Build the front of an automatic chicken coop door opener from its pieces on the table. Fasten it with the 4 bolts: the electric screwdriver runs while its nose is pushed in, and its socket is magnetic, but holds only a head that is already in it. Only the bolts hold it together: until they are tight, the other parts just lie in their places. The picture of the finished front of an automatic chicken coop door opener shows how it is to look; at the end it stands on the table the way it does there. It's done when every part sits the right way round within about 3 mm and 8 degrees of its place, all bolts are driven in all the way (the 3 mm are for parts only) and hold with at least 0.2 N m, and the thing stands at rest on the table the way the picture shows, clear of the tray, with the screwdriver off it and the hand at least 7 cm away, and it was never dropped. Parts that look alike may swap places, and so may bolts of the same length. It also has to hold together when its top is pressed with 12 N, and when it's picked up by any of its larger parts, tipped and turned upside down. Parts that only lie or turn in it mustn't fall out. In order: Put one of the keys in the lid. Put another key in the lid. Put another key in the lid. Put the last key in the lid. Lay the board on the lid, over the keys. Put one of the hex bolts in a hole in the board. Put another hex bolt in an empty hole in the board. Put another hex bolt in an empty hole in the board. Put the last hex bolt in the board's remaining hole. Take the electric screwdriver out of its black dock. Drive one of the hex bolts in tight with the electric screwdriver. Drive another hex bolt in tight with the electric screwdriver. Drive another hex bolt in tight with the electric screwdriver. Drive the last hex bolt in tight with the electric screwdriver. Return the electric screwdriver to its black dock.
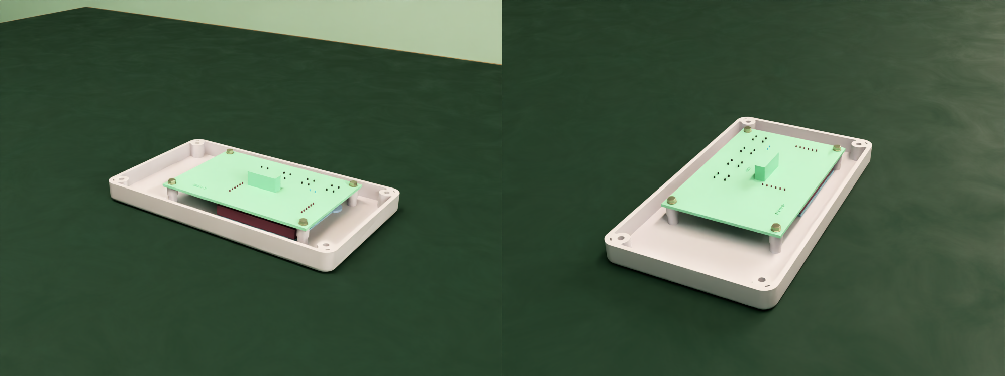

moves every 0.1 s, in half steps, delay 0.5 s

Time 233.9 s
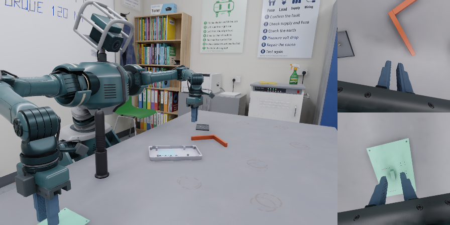C513 R438587355500600500586500450028e381521404 L538576537501600500449501414014e523517609

L535494588502524500500
L528494575502520500500
L520496556500516500500
L514496538500512500500
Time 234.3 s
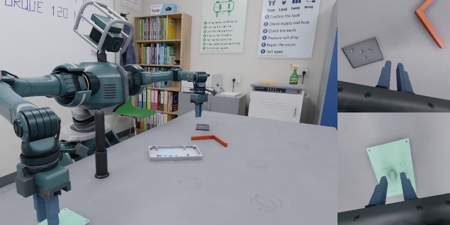C513 R438587355500600500586500450028e381521404 L546574558501600500434500425014e515520625

L510498523
hold
L502500502
L500500500
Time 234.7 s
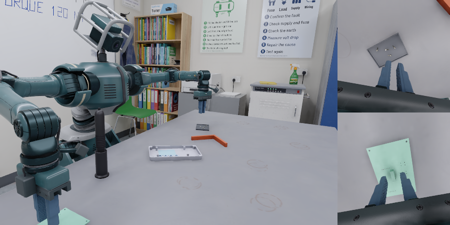C513 R438587355500600500586500450028e381521404 L552572575501600500422500437014e507523635

hold
hold
hold
hold
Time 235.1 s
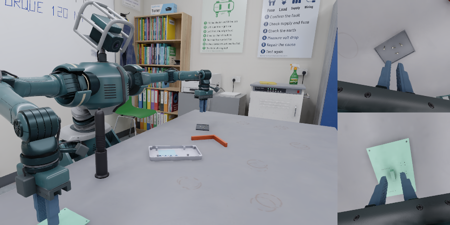C513 R438587355500600500586500450028e381521404 L554572579501600500420500440014e505523637

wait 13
R498508502
R496516502
R496518502
R498516500
R500512500
R500508498
hold
hold
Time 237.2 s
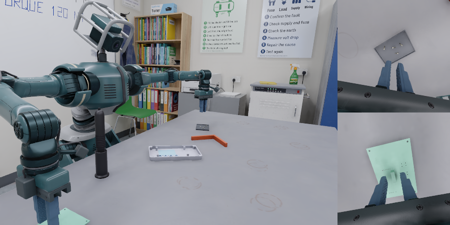C513 R438589355500600500586500450028e381522404 L554572579501600500420501440014e505523637

R502500500500500500472
hold
hold
hold
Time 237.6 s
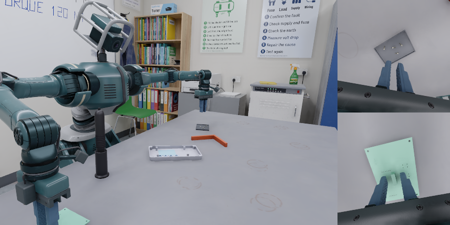C513 R437592355500600500586500450028e381522404 L554572579501600500420501440014e505523637

hold
hold
hold
hold
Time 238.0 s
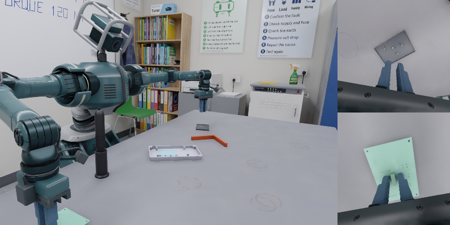C513 R438592355500600500586500450015e382522404 L554572579501600500420501440014e505523637

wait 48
R500494500
R500476500
R500454502
R503438506
R511434515500502500500
R525448533500508500500
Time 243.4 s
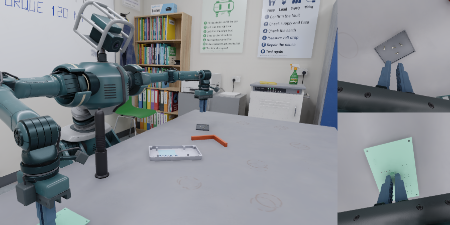C513 R438592355500600500586500450007e382522404 L554572579501600500420501440014e505523637

R539466552500514500500
R555482570500518500500
R564492581502520500500e518484498
R566496585502520500500
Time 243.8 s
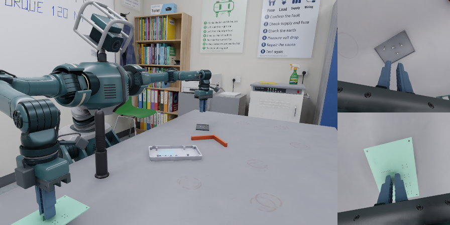C513 R438582356501600500586499450007e380521405 L554572579501600500420501440014e505523637

R566494585500520498500
R563494587500520500500
R563490587502522500500e542478500
R561492587502522500500 Le500500500
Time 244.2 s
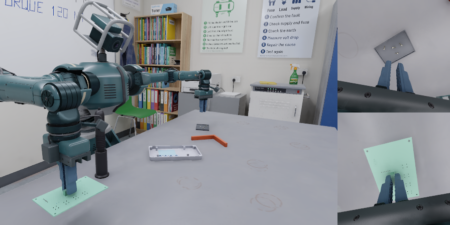C513 R447575368500600499581500441007e380519405 L554572579501600500420501440014e505523637

R559494587500520498500
R559498589500520498500
R555502588500520500500
R553500590500520500500
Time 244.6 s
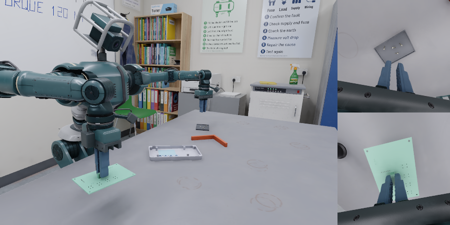C513 R461574386500600500571500430007e387516404 L554572579501600500420501440014e505523637

R549502593500520498500
R546502597502522498500
R546500597502522500500e566480521
R544504597500520500500
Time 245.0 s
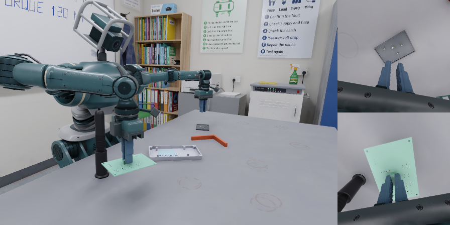C513 R474573404500600500559500419007e397511404 L554572579501600500420501440014e505523637

R543506593500520500500
R542506597500520498500
R540508597500522498500e571484537
R538508598500520500500
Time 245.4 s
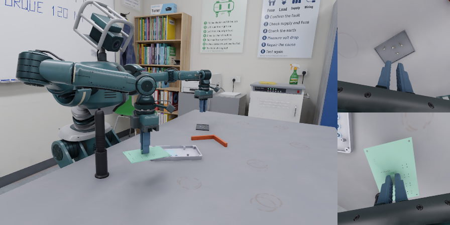C513 R484574425500600501546501411007e410508406 L554572579501600500420501440014e505523637

R536506598502520500500
R536508600502520498500
R533510588500518498500
R523518567500514500500
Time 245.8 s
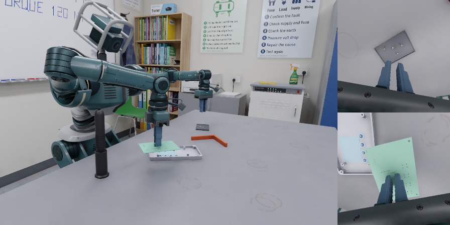C513 R493575445499600500532500405007e426505412 L554572579501600500420501440014e505523637

R514528540500508500500
R508540517
R505544507e513516507
R502538502 Le500494500
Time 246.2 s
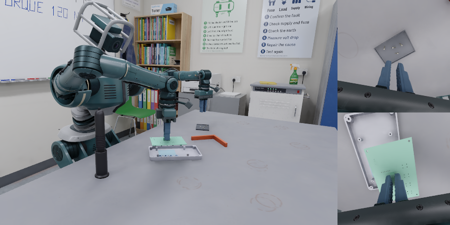C513 R502577468499600500516500401007e444503424 L554572579501600500420501440014e505523637

R500526500
hold
R500504498500502500500
hold
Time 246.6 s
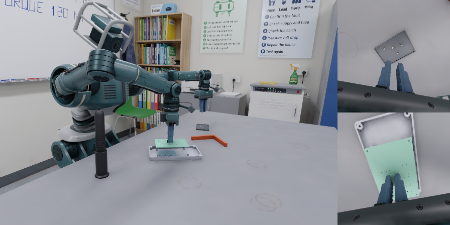C513 R504584473499600500513500401007e449505428 L554572579501600500420501440014e505523637

hold
hold
hold
hold
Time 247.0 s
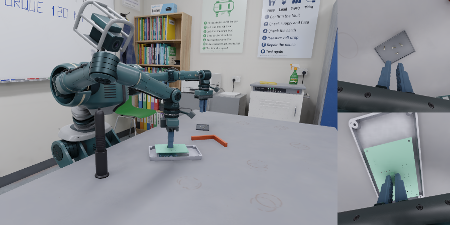C513 R504588473499600500513500401007e451507428 L554572579501600500420501440014e505523637

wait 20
R500502500
R502504500500500498500
R502506500
R500506500
hold
R500502502
hold
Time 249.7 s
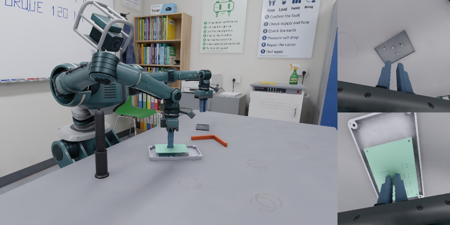C513 R505588473499600500512500401007e451507428 L554572579501600500420501440014e505523637

R502502500
hold
R500502500
R500502500
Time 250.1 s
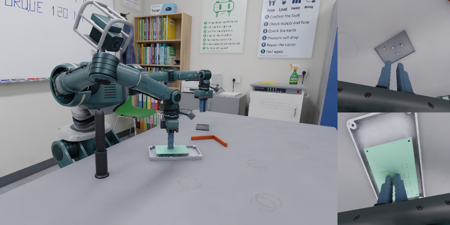C513 R505590473500600500512500401007e451507428 L554572579501600500420501440014e505523637

hold
hold
hold
hold
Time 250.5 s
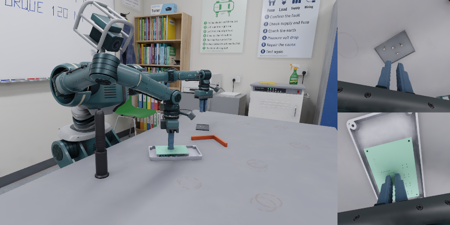C513 R505590473500600500512500401007e451507428 L554572579501600500420501440014e505523637

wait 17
R500500500500500500514
R500500500500500500511
hold
hold
hold
hold
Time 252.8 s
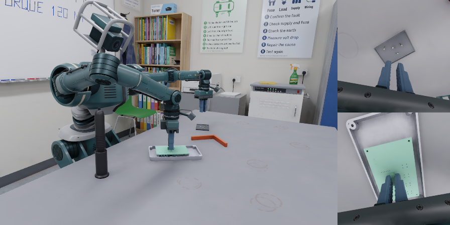C513 R505590473500600500512500401007e451508428 L554572579501600500420501440014e505523637

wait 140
R498488500 L500502500500490500500
R498468498500500500534 L502506498500474500500
R496446496 L504510498498452502500
R491432493 L504512498498434504500
R478424482 L504516498497420506500
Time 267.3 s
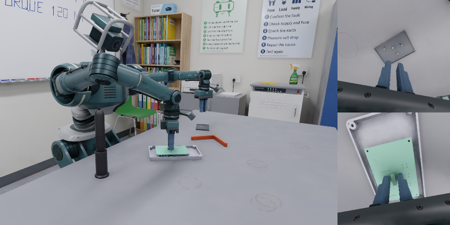C513 R505590473500600500512500401018e451508428 L554572579501600500420501440014e505523637

R461422468 L504518498497414506500
R448422456 L506518499497412506500
R441424452500500502500 L506518499499410506500
R439426450 L506518499499410506500e502496498
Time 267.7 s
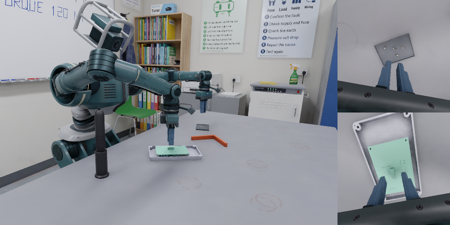C513 R504582473500600500512500401037e449505428 L555574579500600499437499422014e505523637

R437432447 L504516498499412508500
R435434445 L506516501501414508500
R435438445 L506516501501418508500
R435442445e413504481 L504520500501436506500
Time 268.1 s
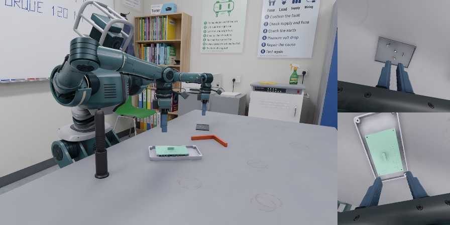C513 R495566465501600500512500401052e439497422 L556577579497600496496496400014e505524636

R431448445 L502526502499458506500e500502498
R429452443e415516483 L502532502500478504500
R428454440500500502500 L502534500500492500500e502496496
R424462436e419536488 L498536500
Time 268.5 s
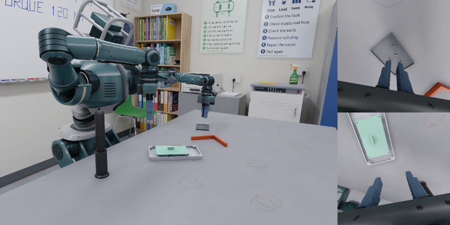C513 R482551454500600500512500401052e421492414 L557581580494600494556498417014e506524636

R422462436 L500522498e502496498
R428470440 L498514502
R439472446500500502500 L500502500
R454484457
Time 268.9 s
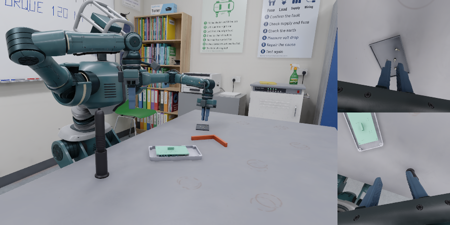C513 R467540443501600500512500401052e403493410 L558587580493599492577500436014e506525636

R469486471
R484492484
hold
hold
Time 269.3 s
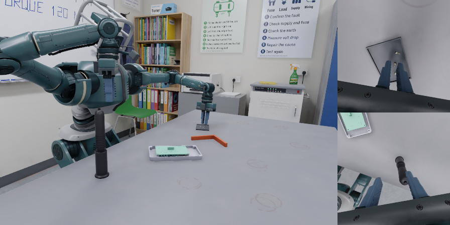C513 R452532430500600501513500401052e385500408 L557591580493599492577500436014e507525635

hold
hold
hold
hold
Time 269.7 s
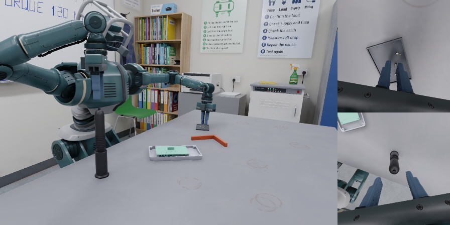C513 R446530425500600501513501401052e379505408 L557591580493599492577500436014e507526635

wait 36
L502502498500498500500
L504504498500496500500
L504506498500494500500
L504506498500494500500
L502506498
L502508500
L500508500
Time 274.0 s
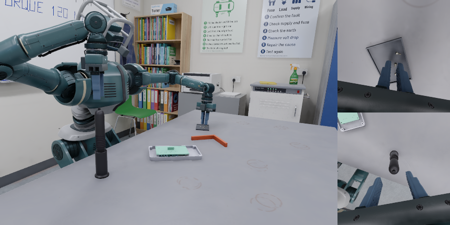C513 R446530425499600500513501401052e379504408 L558591580493599492577500436014e507526635

L500506500
L500504498
hold
L500504500
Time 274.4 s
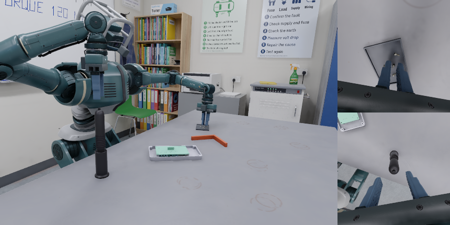C513 R446530425499600500513501401052e379504408 L558593579493599491579500439014e507526635

hold
L500504500
hold
L500502500
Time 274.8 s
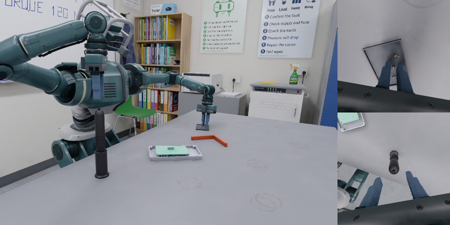C513 R446530425499600500513501401052e379504408 L558594579493599491579500439014e507526634

L500502500
hold
L502502500
hold
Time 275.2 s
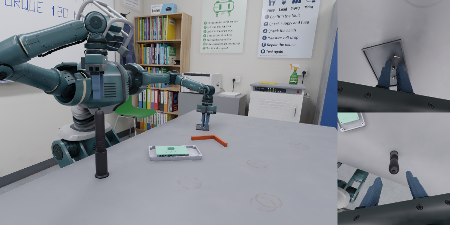C513 R446530425499600500513501401052e379504408 L558595579493599491579500439014e508526634

L500502502
hold
L500504500
L500500500
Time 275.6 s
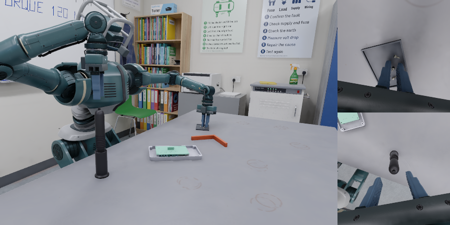C513 R446530425499600500513501401052e379504408 L558595579493599491579500439014e508526634

hold
hold
hold
hold
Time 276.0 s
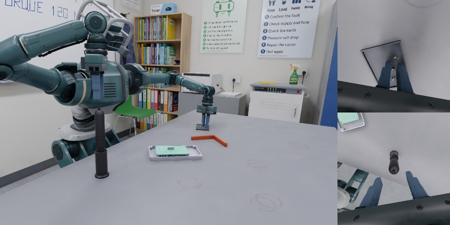C513 R446530425499600500513501401052e379504408 L559595580493599491579500439014e508526634

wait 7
L500500500500500500495
hold
L500500500500498500496
hold
L500500500500500500497
hold
hold
hold
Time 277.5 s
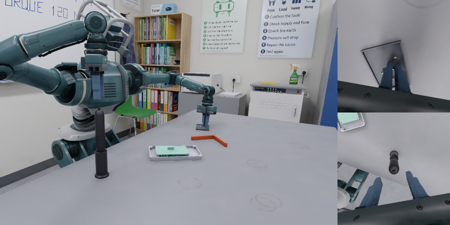C513 R446530425499600500513501401052e379504408 L559595580493599491579500439007e508526634

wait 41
L500486500
L498468500
L497450494
L493438485500502502500
L480446462493526505500
L464466436485560509500
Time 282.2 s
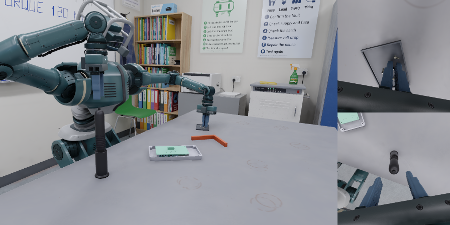C513 R446530425499600500513501401052e379504408 L559595580493599491580500440006e508526634

L454484415479580510500
L449494404475582509500
L448498400471582507500
L448498400465582504500e533502457
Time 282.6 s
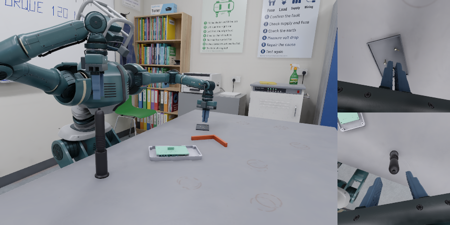C513 R446530425499600500513501401052e379504408 L558586578493599491579500439006e507525635

L450498400462580502500
L448496400460578502500
L448496400458578500500
L448496400454576497500
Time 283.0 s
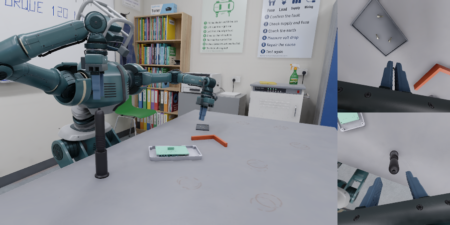C513 R446530425499600500513500401052e379504408 L549581561480597485540493408006e512525629

L446498400450574497500
L444498402446572494500e522526442
L446496404444568492500
L447496404443566490500
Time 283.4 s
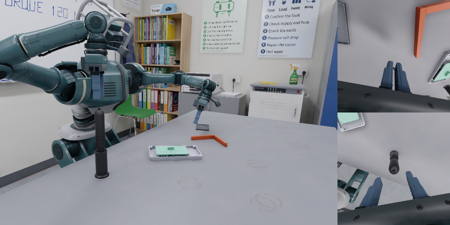C513 R446530425499600500513500401052e379504407 L538580540466591476482468407006e519526619

L449496404439564490500
L449494404437562490500
L448496402433560487500
L448498402431556485500
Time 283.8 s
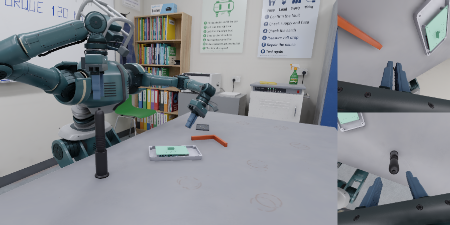C513 R446530425499600500513501401052e379504407 L525580518451581468439442446006e524532606

L450498402429552485500
L452496401427548485500
L451494407429544483500
L452494415433538483500e479534428
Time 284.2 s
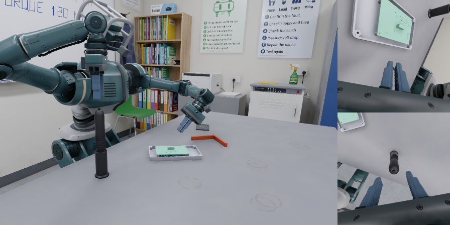C513 R446530425499600500513500401052e379504407 L514578498439569461423437508006e527540592

L461504434449526487500
L470518455469516493500
L479530472484506496500
L484536482494502497500
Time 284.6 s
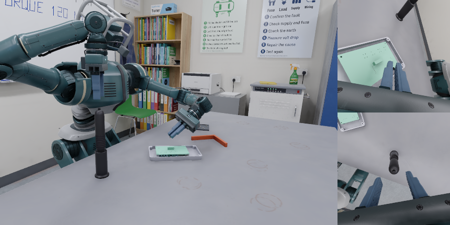C513 R446530425499600500513500401052e379504407 L503577477429554455432464564006e524551575

L489532491
L494524495
L498514500
hold
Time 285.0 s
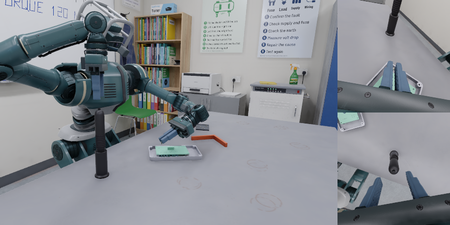C513 R446530425499600500513500401052e379505408 L494578463423543453447498585006e520558562

L500500500
hold
hold
hold
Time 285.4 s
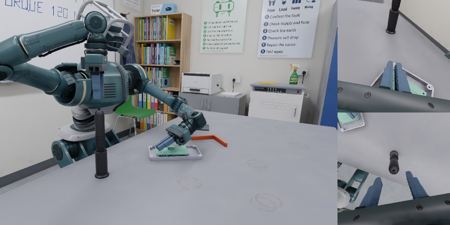C513 R446530425499600500513500401052e379505408 L491585460423542452448501585006e517561559

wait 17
L500502500
L498504500
L498504498
L498504498
L500504500
hold
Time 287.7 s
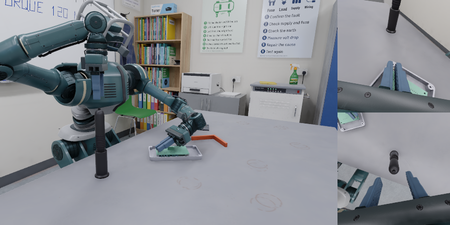C513 R446530425499600500513501401052e379505408 L491585460423542452448501585006e517561559

hold
L500502500
hold
L498502500
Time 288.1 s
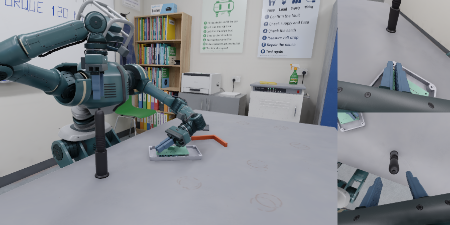C513 R446530425499600500513501401052e379505408 L491586460423542452448501585006e517562559

L498502500
hold
L500502500
L502502500
hold
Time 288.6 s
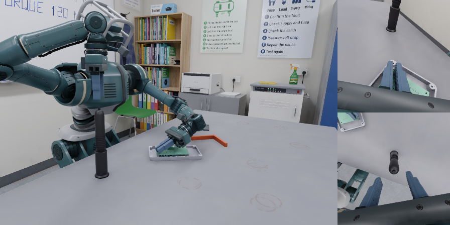C513 R446530425499600500513501401052e379505408 L491587460423542452448501585006e517562559

L500502500
L500502502
hold
L502502500
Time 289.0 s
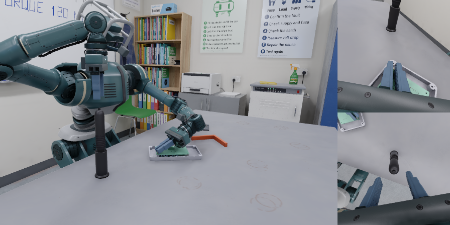C513 R446530425499600500513501401052e379505408 L491587460423542452448501585006e517562559

hold
L500502500
hold
hold
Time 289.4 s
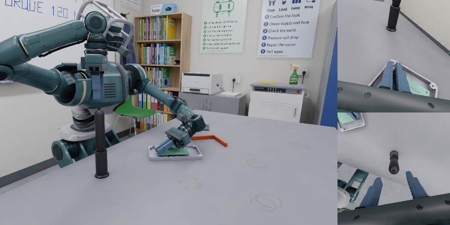C513 R446530425499600500513501401052e379505408 L491588460423542452448501585006e517562559

hold
hold
hold
hold
hold
